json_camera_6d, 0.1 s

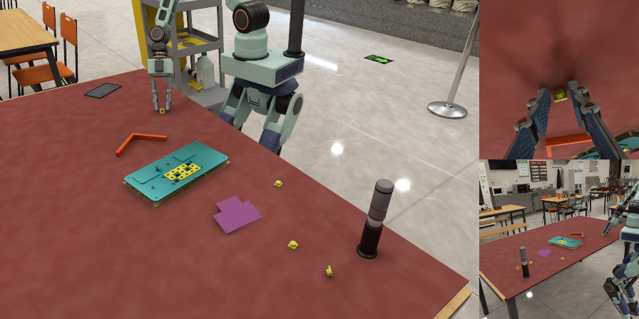R -315 -221 1484, 3 100 4, 100 -3 4, 29. Base. Camera 671, -1 -83 -56
{"arm": {"position": [-0.315, -0.221, 1.484], "rotation": [-0.043, -0.038, 0.998, 0.999, -0.032, 0.042], "gripper": 0.029}, "base": [0.000, 0.000, 0.000]}

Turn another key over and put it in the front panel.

{"arm": {"position": [-0.315, -0.225, 1.479], "rotation": [-0.044, -0.090, 0.995, 0.999, -0.034, 0.041], "gripper": 0.029}, "base": [0.000, 0.000, 0.000]}
